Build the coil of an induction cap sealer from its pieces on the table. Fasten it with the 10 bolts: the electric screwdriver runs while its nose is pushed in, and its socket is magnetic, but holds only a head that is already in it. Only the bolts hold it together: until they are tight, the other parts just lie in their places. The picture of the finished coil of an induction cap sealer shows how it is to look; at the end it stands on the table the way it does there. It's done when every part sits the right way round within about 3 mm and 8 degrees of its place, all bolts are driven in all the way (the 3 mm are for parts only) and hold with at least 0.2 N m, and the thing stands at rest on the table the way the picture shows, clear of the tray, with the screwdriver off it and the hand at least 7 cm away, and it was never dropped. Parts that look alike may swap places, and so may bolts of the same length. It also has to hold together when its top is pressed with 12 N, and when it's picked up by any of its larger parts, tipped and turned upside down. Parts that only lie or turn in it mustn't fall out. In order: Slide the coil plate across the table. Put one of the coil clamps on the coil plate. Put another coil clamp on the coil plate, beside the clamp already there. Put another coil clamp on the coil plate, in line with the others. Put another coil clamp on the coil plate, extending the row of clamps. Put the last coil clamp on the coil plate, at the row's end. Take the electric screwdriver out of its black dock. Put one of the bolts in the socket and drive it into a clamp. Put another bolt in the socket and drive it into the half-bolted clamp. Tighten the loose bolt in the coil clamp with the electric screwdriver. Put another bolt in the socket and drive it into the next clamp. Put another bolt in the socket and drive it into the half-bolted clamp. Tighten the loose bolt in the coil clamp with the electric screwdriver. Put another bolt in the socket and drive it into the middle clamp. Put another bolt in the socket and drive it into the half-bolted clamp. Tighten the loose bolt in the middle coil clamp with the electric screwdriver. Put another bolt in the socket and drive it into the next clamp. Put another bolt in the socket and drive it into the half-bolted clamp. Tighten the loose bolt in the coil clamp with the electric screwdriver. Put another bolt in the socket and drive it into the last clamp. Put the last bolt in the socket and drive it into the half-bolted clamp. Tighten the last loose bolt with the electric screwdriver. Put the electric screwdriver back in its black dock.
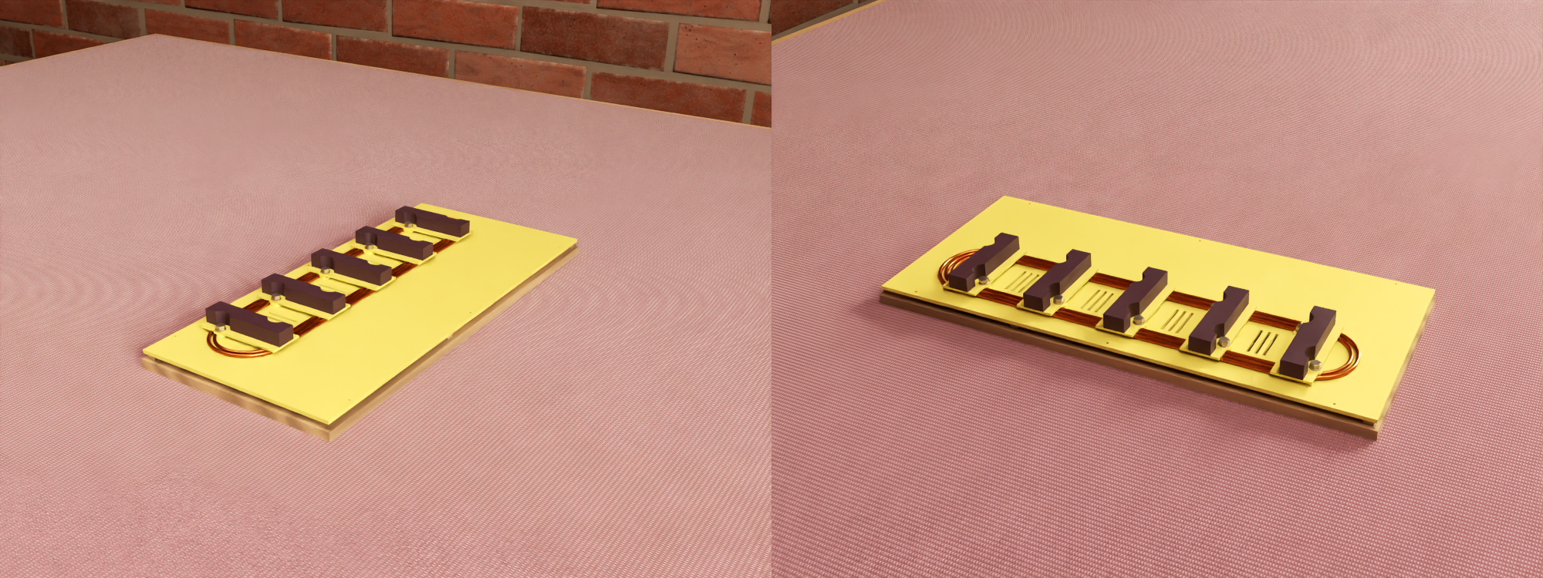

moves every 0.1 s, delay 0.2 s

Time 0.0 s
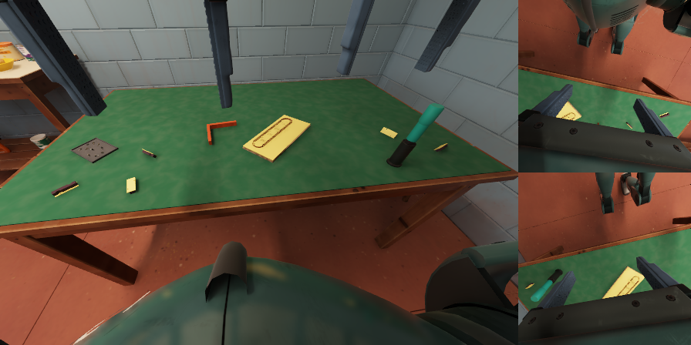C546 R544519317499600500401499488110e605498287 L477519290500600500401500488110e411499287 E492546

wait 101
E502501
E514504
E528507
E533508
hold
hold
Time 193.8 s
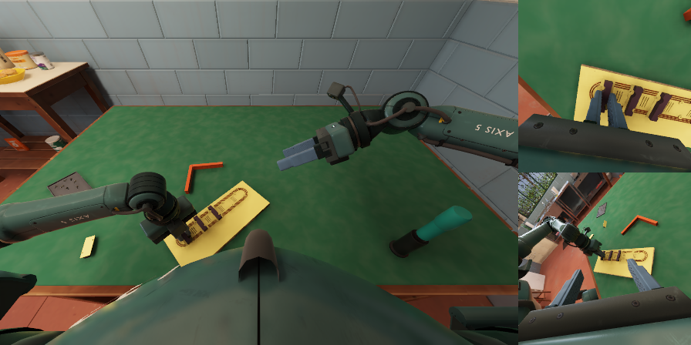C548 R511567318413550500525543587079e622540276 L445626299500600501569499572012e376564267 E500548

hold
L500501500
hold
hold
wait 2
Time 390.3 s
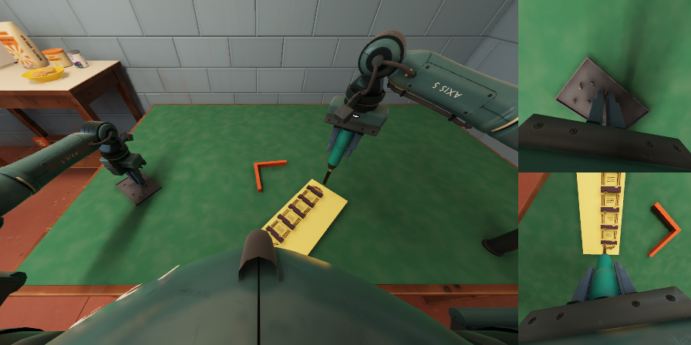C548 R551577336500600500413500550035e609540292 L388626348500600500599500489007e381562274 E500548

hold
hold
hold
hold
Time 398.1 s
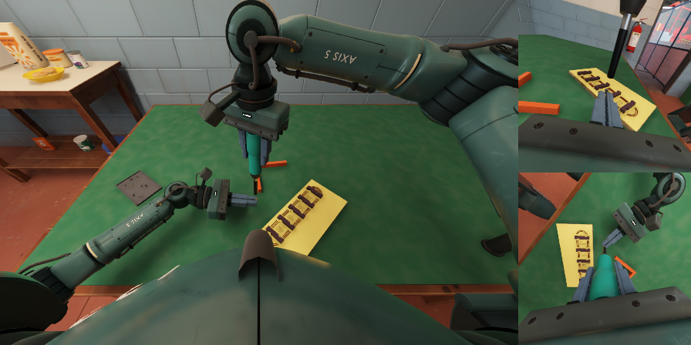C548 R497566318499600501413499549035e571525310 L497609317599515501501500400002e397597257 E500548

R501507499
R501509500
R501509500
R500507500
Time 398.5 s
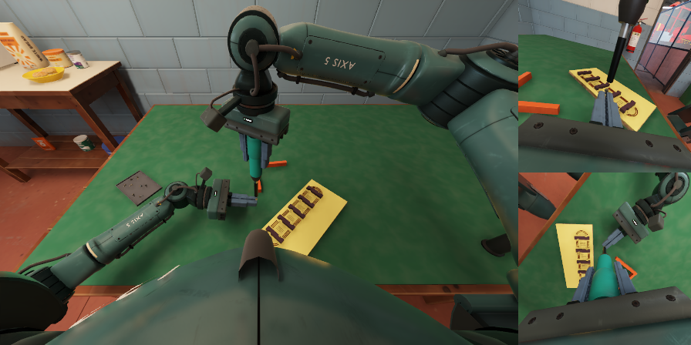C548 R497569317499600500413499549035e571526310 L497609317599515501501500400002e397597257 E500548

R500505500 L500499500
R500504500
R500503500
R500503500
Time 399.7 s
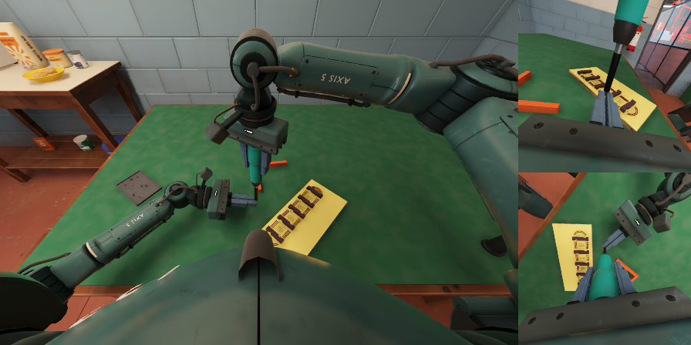C548 R497574317499600501413499549035e572529310 L497609317599516501501500400002e397597257 E500548

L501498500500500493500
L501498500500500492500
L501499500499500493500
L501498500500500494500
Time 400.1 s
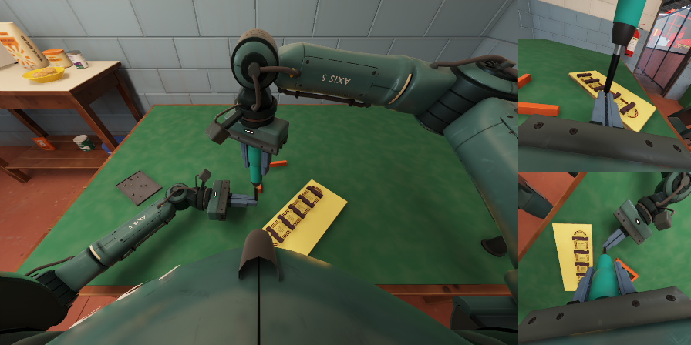C548 R497574318499600501413499549035e572529310 L497609317600509501501500400002e399598256 E500548

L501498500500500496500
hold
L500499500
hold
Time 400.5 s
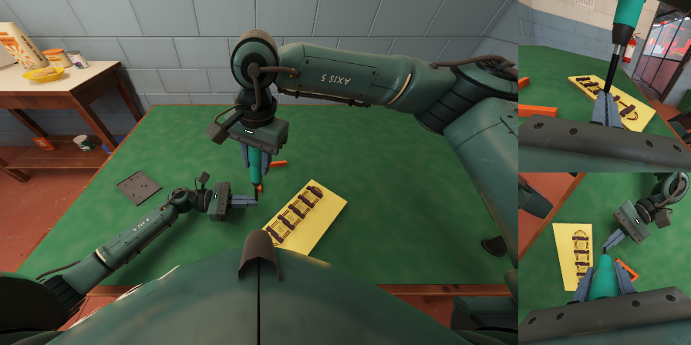C548 R497574318500600501413499549035e572529310 L498609317600503500500499400002e402601255 E500548

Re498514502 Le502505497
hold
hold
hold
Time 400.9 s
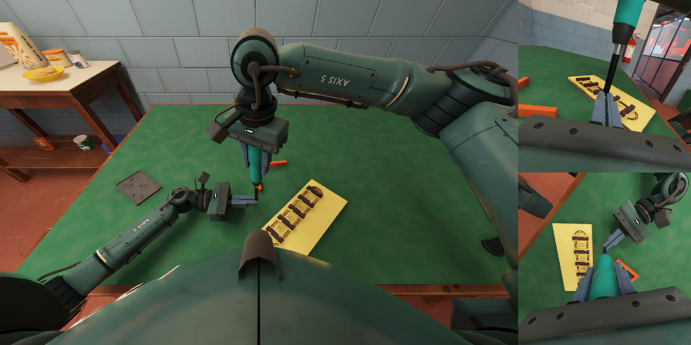C548 R497574318499600501413499549035e571531311 L498609317600503500500499400002e402601254 E500548

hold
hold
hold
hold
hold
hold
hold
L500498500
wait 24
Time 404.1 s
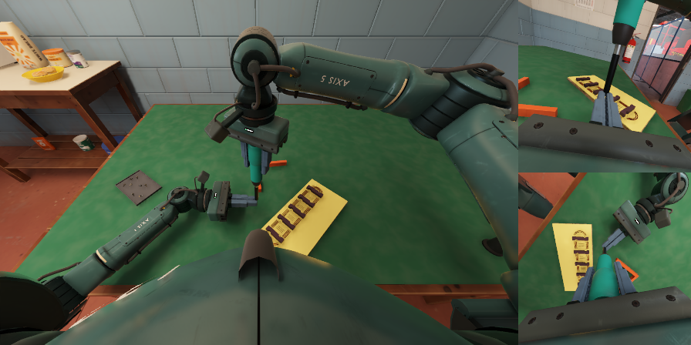C548 R497573318499600501413499549035e571532311 L498608317600503500500499400002e402601254 E500548

L500499500500500499508
hold
hold
hold
R500501500
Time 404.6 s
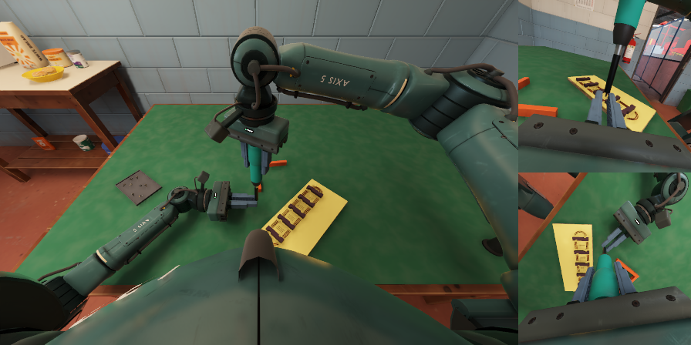C548 R497573317499600500413499549035e571532311 L497608318600503500500500400010e402601254 E500548

R500493500
R502486502e501485498
R512488506500501500500e511482495
R524495510
R535502514 L496504499500500501500
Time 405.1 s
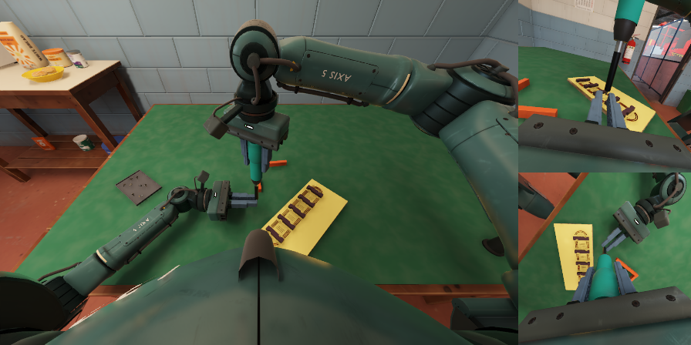C548 R497571318499600500413499549035e571529310 L498608317600502500500500400010e402602254 E500548

R541507518 L495506498501500503500
R544509520 L506507493502502508500
R544510520 L522507487503504513500
R544510520 L533506483503506517500
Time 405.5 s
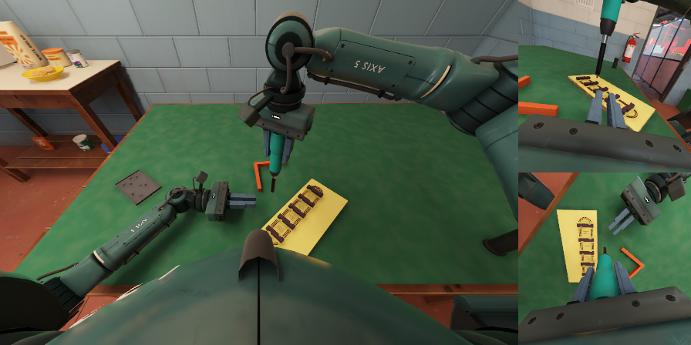C548 R513571324499600500413499550035e586529307 L498609317600504500500500400010e403602254 E500548

R543510519e528504485 L538505481503508519500
R540509518 L538504481503508519500e513488535
R537510515 L538504481504509519500
R526513510 L537505480503510519500
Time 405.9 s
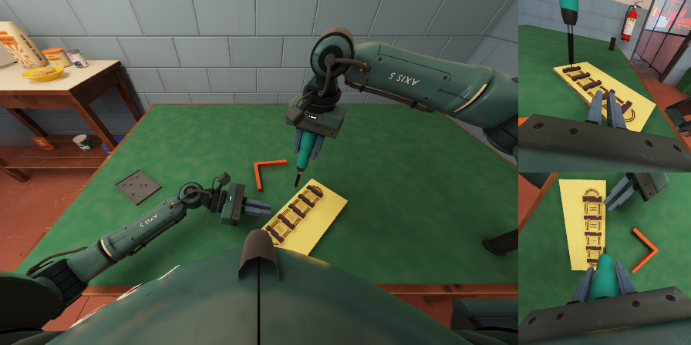C548 R530576333499600500413499550035e598533301 L509611310596527492491503400010e402597263 E500548

R514513506e507502494 L535502480502510518500
R505515502 L530505482501509515500e534493529
R502511501e501504500 L524506485501508512500
R500505500 L517509490501505508500
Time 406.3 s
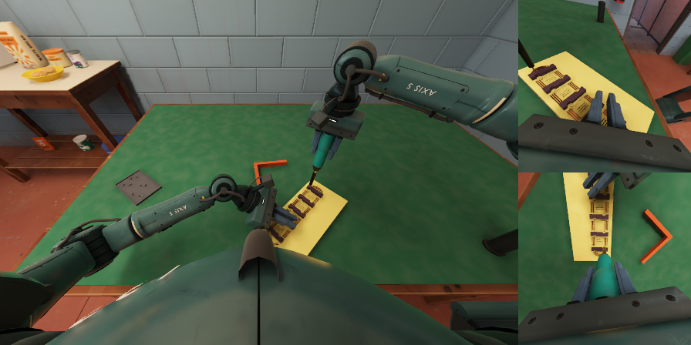C548 R542582338499600500413499550035e604536296 L525613302583553481476503403010e413594280 E500548

L510515494500503505500
L504514498
L501510499
L500505499
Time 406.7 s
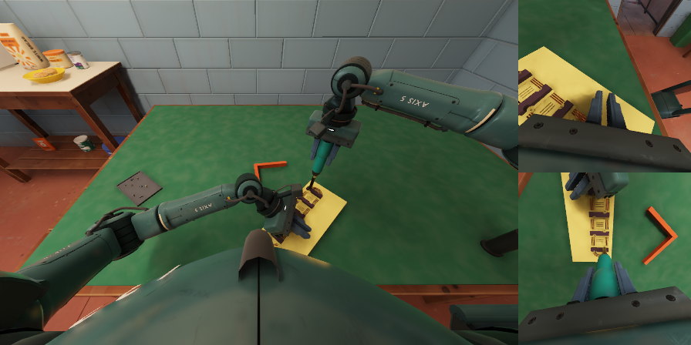C548 R542587338499600500413499550035e604538296 L533619298573563475468500405010e423593285 E500548

L500502500
hold
hold
hold
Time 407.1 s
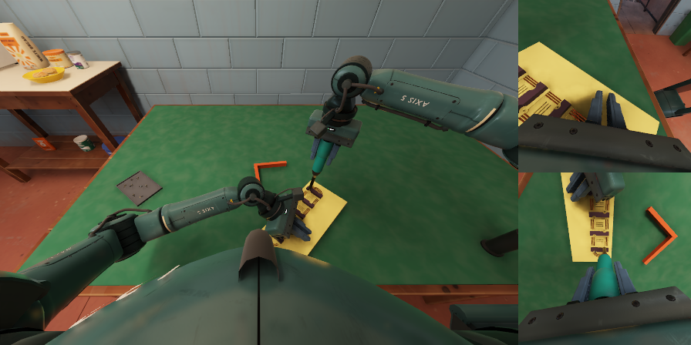C548 R542586338499600500413499550035e605538296 L534622297573563475467500405010e424594285 E500548

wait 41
R500501500 L500501500
R500503500 L500503500
R501504500
R501504500 L500502500
R500504500
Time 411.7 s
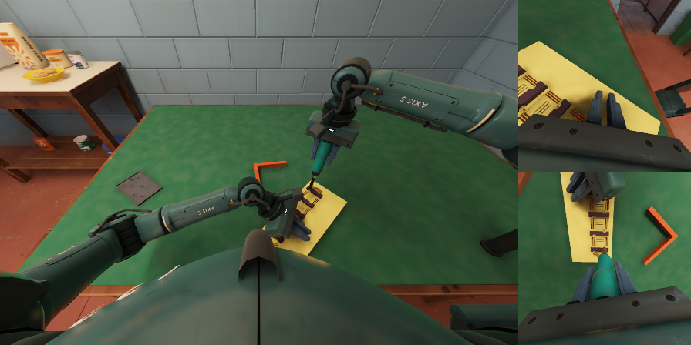C548 R542587338499600500413499550035e605539296 L534623297573563475467500405010e424594284 E500548

R500504499
R500504499
R500503500 L500501500
R500502500 L500502500
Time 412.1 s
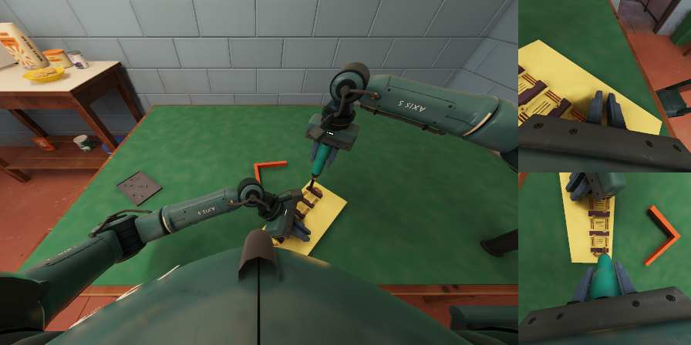C548 R542589338499600500413499550035e605539296 L534623297573563475467500405010e424594284 E500548

R500502500
R500502500
R500502500
L500502500
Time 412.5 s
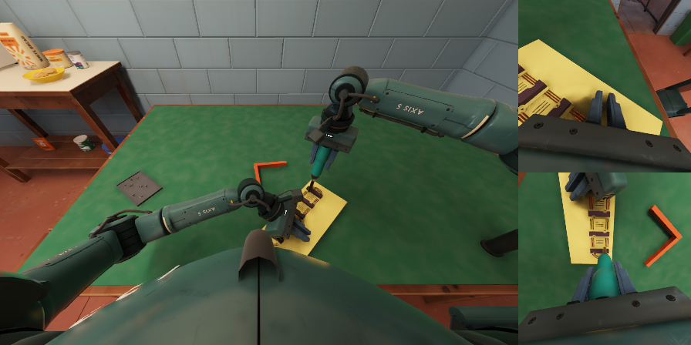C548 R542591338499600500413499550035e605540296 L534623297573563475467500405010e424594284 E500548

hold
hold
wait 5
Re498517500 Le498494505
hold
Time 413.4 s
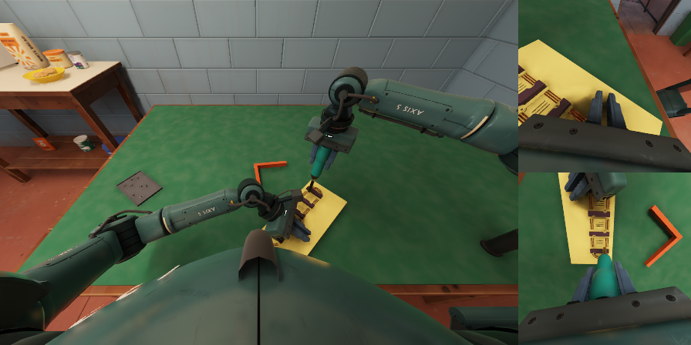C548 R542591338499600500413499550035e605540296 L534623297573563475467500405010e424594284 E500548

hold
hold
L499502500
hold
hold
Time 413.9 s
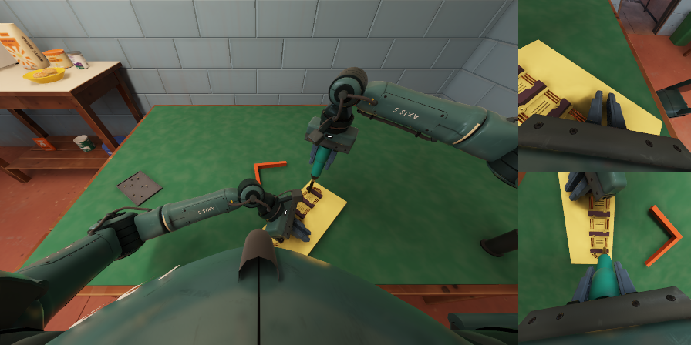C548 R542591338499600500413499550035e604545296 L534624297573563475467500405010e423593285 E500548

hold
hold
hold
hold
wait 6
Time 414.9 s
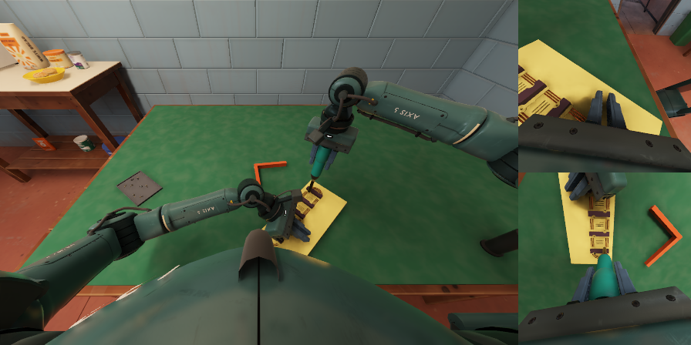C548 R542591338499600500413499550035e604545296 L534624297573563475467500405010e423593285 E500548

hold
hold
hold
hold
hold
